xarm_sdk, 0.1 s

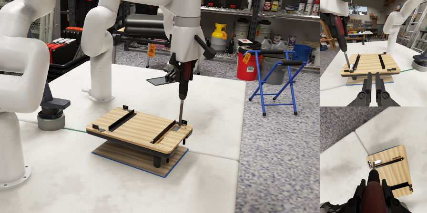R 501 -18 284, 3 -1 -100, -50 -86 -1, 33. L 420 172 202, -26 -95 -18, -97 26 0, 8. Camera 670 -1010 610, -22 89 -40, 96 26 5
right.set_servo_cartesian([501.3, -17.6, 284.0, -179.7, -2.1, -30.3])
right.set_gripper_position(320)
left.set_servo_cartesian([419.5, 171.6, 202.5, 179.9, -79.5, -105.0])
left.set_gripper_position(76)

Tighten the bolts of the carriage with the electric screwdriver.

right.set_servo_cartesian([500.5, -17.2, 284.0, -179.7, -2.0, -18.5])
right.set_gripper_position(0)
left.set_servo_cartesian([419.7, 171.7, 202.6, 179.6, -79.4, -104.6])
left.set_gripper_position(86)
